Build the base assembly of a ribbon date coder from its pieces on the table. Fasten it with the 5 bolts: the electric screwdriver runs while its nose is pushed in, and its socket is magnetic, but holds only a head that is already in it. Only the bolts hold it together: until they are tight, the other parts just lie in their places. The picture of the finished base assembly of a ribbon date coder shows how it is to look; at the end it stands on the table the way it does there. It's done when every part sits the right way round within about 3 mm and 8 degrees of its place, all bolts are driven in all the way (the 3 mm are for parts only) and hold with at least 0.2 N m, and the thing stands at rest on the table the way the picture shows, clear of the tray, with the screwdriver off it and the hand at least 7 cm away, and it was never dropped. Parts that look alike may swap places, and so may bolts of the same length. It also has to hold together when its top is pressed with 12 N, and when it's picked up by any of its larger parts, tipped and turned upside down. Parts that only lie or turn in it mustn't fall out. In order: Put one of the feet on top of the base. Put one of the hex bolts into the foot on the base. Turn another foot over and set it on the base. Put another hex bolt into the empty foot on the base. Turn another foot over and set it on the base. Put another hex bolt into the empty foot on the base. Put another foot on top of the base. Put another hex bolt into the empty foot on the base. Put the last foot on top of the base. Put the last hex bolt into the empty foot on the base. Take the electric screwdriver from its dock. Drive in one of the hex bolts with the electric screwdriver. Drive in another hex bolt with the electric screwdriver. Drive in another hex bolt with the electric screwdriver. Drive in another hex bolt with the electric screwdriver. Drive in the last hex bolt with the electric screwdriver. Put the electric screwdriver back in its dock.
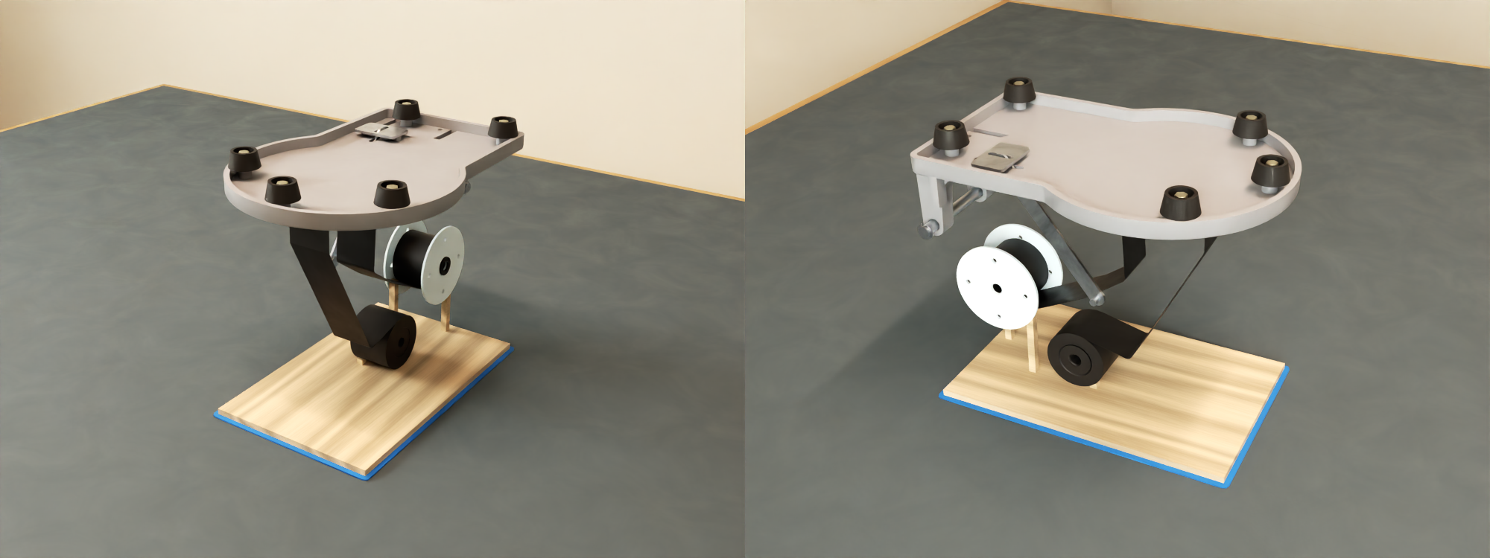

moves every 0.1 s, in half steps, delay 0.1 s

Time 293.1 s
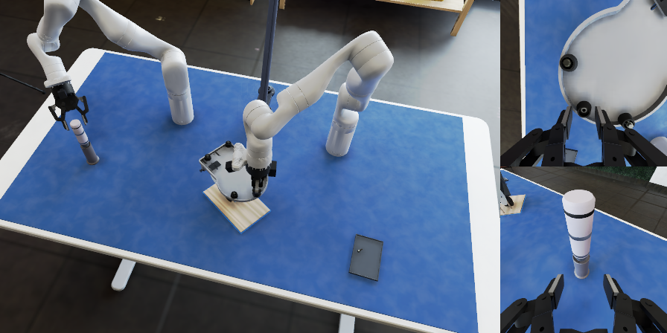C555 R340793500532565431410498457059e357681536 L509771425505600498503502600029e577667458

L565470476502488498500
L582478470502486498500
L594490468502484498500
L597500465501482496500
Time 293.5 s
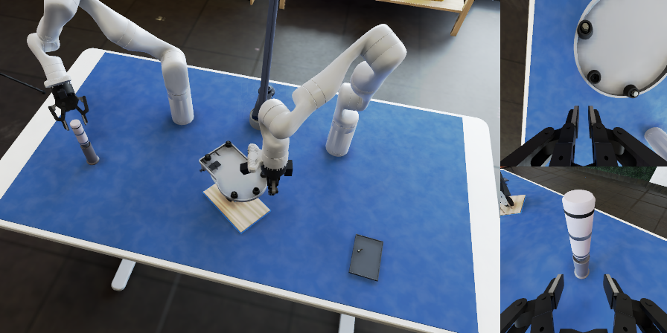C555 R340793500532565431410498457059e357681536 L523766420507600499494501600014e586663462

L597504463501482496500
L595514466503484495500
L595520466503484495500e540504496
L593530464501484496500
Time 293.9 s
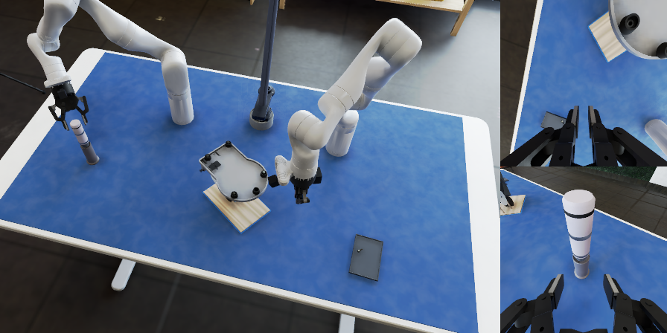C555 R340793500532565431410498457059e357681536 L544767412509600501482501598014e594663463

L589540467501482496500
L584550470501482496500
L584556470501484496500
L578562471499484496500
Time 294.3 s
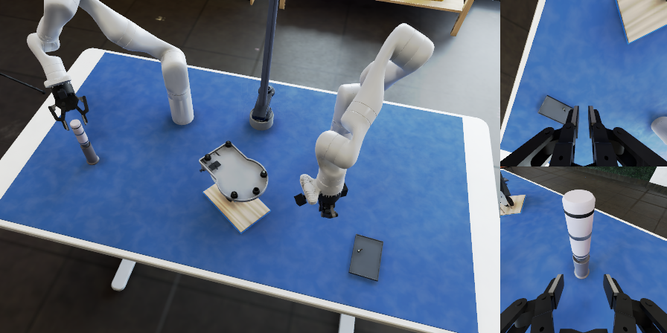C555 R340793500532565431410498457059e357681536 L561775406512599504471500596014e599664461

L574566474499484496500
L571572476499484496500
L565578479499484496500
L559580481499482496500
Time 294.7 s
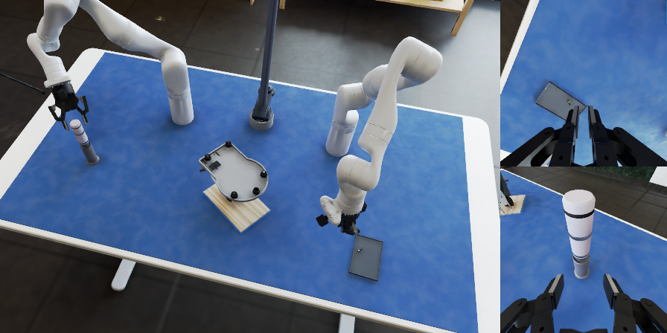C555 R340793500532565431410498457059e357681536 L579791400514599506458500591014e605671452

L554582484499484496500
L548578487499486494500e514538457
L539568489499488496500
L526548489499490496500
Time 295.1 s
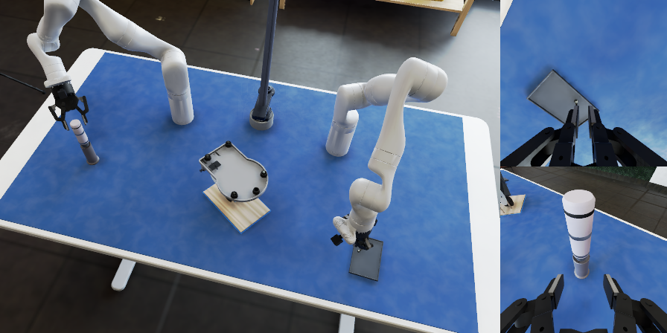C555 R340793500532565431410498457059e357681536 L589807397516598508449501586014e608677445

L519530490
L505514495
hold
L498498500498500500500
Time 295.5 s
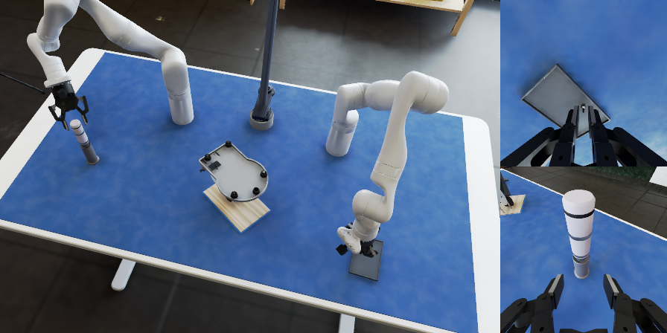C555 R340793500532565431410498457059e357681536 L594814395517598509445502584014e609681440

hold
hold
hold
hold
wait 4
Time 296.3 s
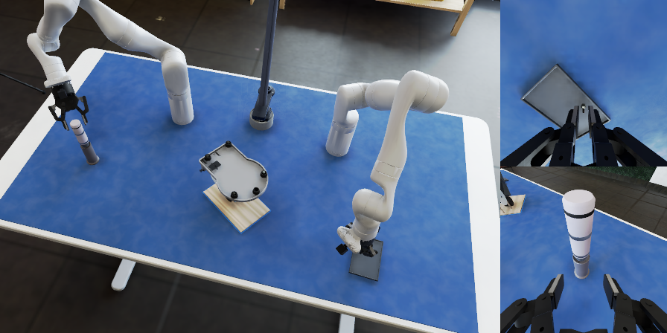C555 R340793500532565431410498457059e357681536 L594814395517598508445503584014e609681440

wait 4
L502502502
L507506505
L512512508
L516518509
L514520512
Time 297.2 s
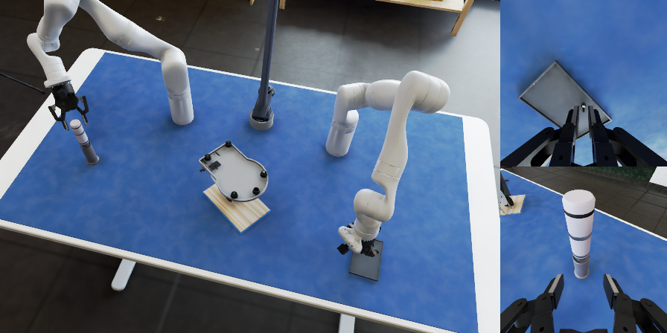C555 R340793500532565431410498457059e357681536 L595816396517598508445503584014e609681440

L512522510
L507518505
L505514503
L500508500
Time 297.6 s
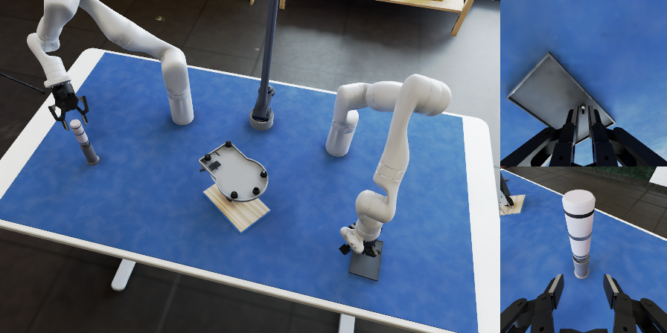C555 R340793500532565431410498457059e357681536 L598820398517598508445503584014e611683439

hold
L498502500
L498502500500500500486
hold
hold
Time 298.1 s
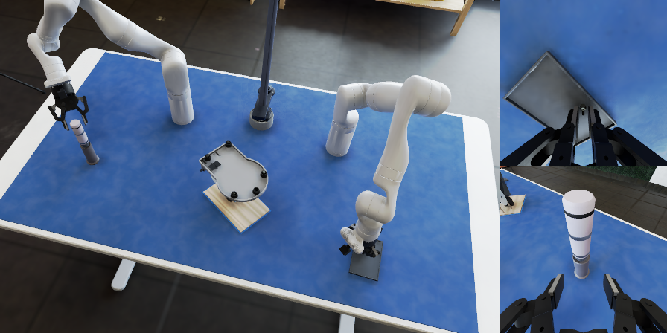C555 R340793500532565431410498457059e357681536 L597821398517598508445503584011e610683439

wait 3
L502500500
L504496499
L510494498
L517494495
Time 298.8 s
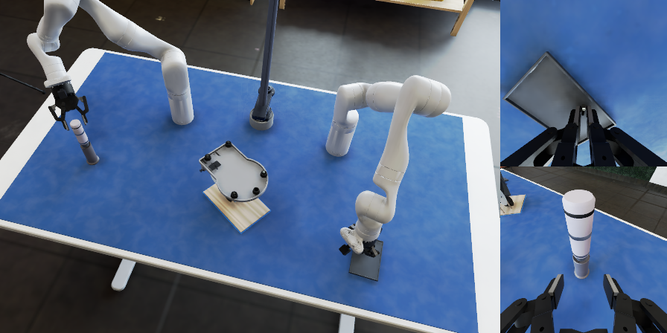C555 R340793500532565431410498457059e357681536 L598820398517598508445502584008e610683439

L519500494
L513504495
L506506497500500500514
L502504498500500500506
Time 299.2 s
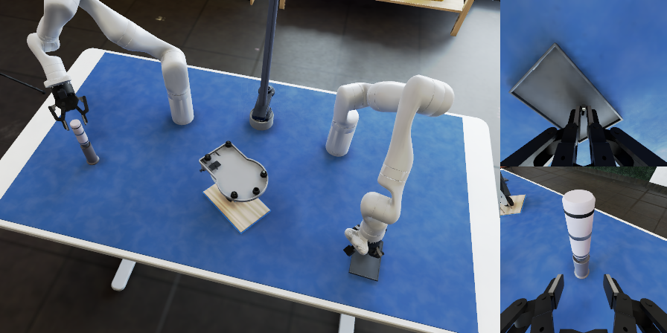C555 R340793500532565431410498457059e357681536 L601820397517598508445502584008e613684439

hold
L500500500
hold
hold
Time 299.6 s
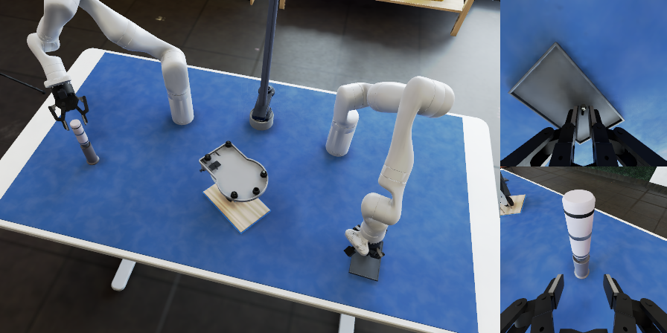C555 R340793500532565431410498457059e357681536 L601821397517598509445502584014e613684439

hold
L500498500
L498496500
L496492499
L491490498
L488488492
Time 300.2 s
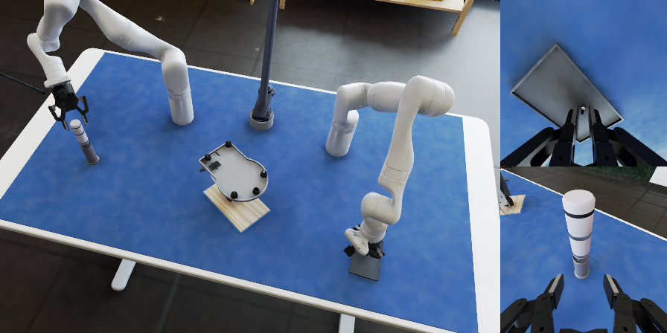C555 R340793500532565431410498457059e357681536 L600820397517598508445502584014e612683439

L486490490
L486492490
L488496492
L491496494
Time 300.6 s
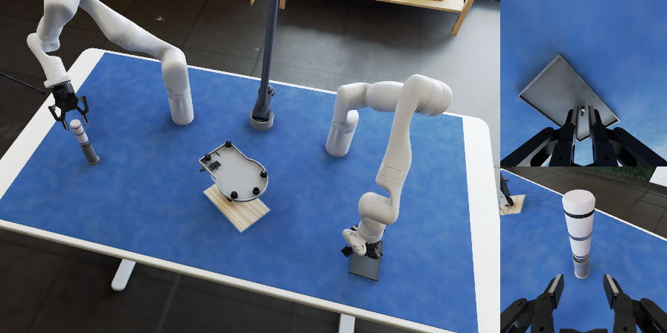C555 R340793500532565431410498457059e357681536 L598818395517598508445502584014e611683439

L493498497
L498498498
hold
hold
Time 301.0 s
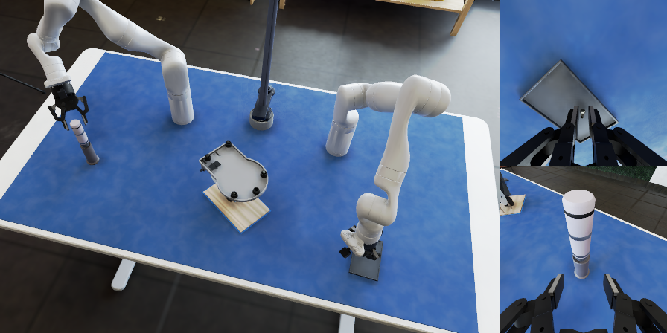C555 R340793500532565431410498457059e357681536 L597817394517598508445502584014e610683439

L500500500
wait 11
L500502500
L500504500
L500508500500502500500
L500510500500504500500
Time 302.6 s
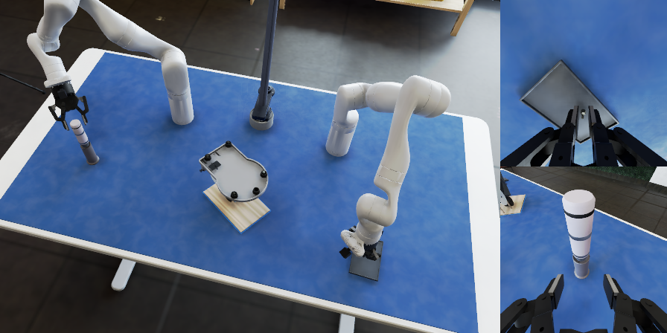C555 R340793500532565431410498457059e357681536 L597818394517598508445502584014e610683439

L500512500500504500500
L500512500500504500500
L500510502
L500508502
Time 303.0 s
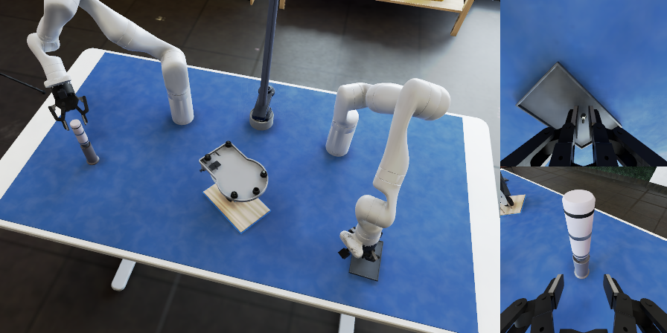C555 R340793500532565431410498457059e357681536 L597820394517598508448502585014e610685437

hold
L500502500
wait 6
L500504500500500500493
L500504500500500500493
L500504500500500500493
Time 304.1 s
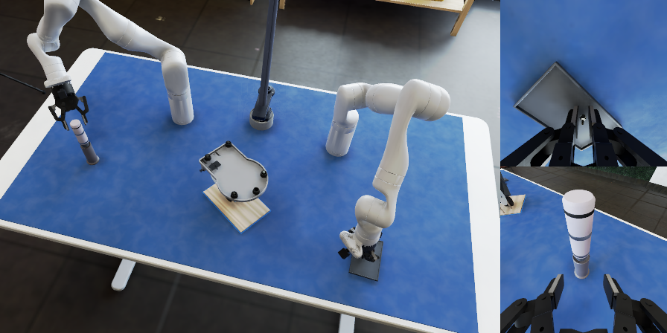C555 R340793500532565431410498457059e357681536 L596821394517598508448502585008e610685437

hold
hold
hold
hold
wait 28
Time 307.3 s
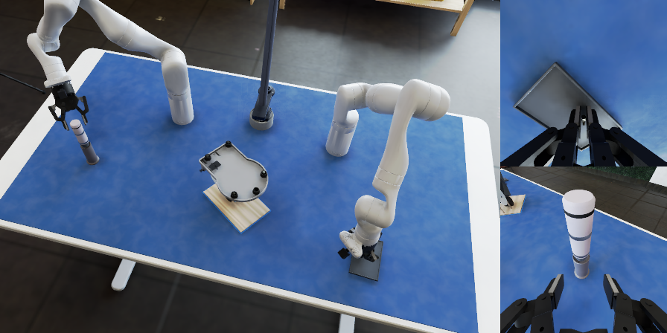C555 R340793500532565431410498457059e357681536 L596821394517598508448502585007e610685437

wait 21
L502502500500500500505
hold
hold
hold
hold
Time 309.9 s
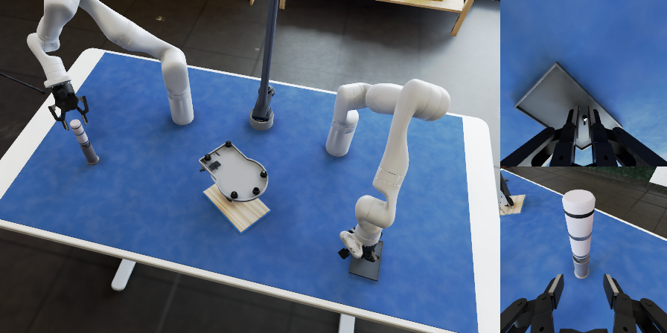C555 R340793500532565431410498457059e357681536 L597821394517598508448502585013e610685437

L500500500
L500498500
L500500500
L500502500
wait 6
L500500500
L498500500
hold
L498502500
hold
hold
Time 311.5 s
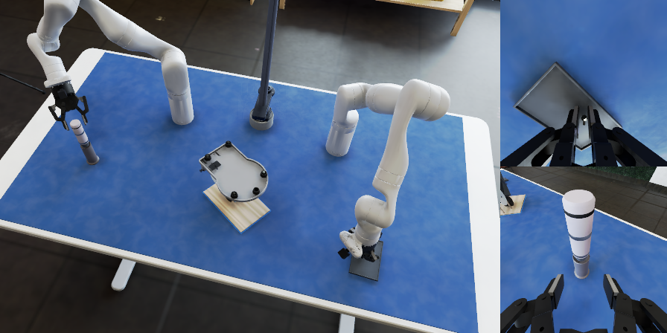C555 R340793500532565431410498457059e357681536 L596821394517598508448502585012e610685437

hold
hold
hold
L500502500500500500494
L500502500500500500494
L500502500500500500494
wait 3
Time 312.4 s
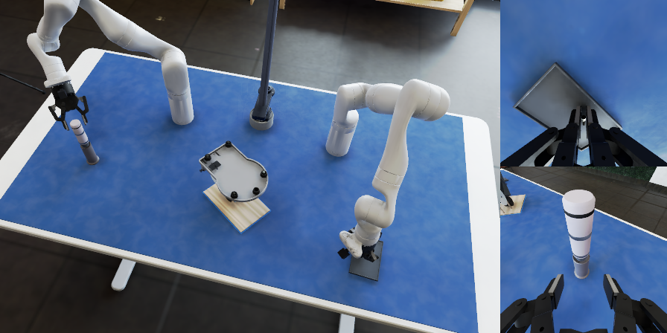C555 R340793500532565431410498457059e357681536 L596821394517598508448502585007e610685437

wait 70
L500496500
L500486500
L499466504500504500500
L498448511500510500500
L494430520502516502500
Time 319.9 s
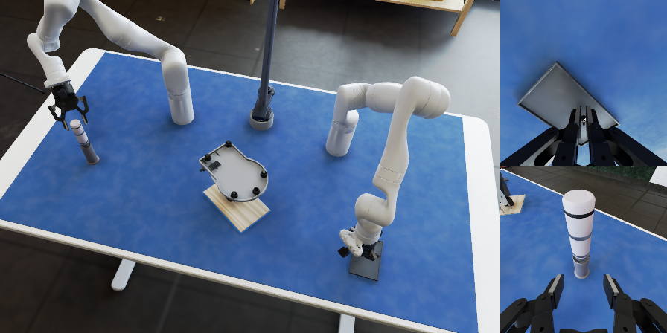C555 R340793500532565431410498457059e357681536 L596817395517598508449502586007e610683439

L489416529504522501500
L486404535504526501500
L483398538505528503500
L481398540505530503500
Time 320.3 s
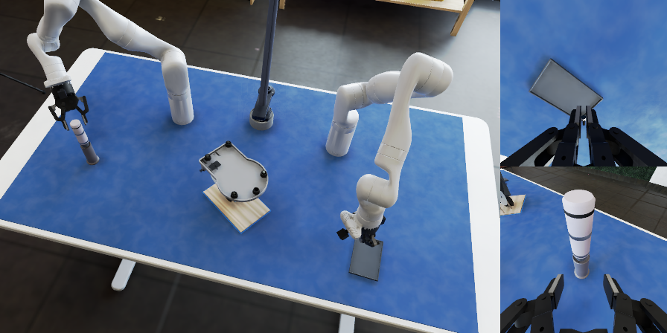C555 R340793500532565431410498457059e357681536 L594800400518598507463500593007e611673451

L477400541505530503500e501458571
L473400542505530503500
L471400542505530503500
L465404543508530511500
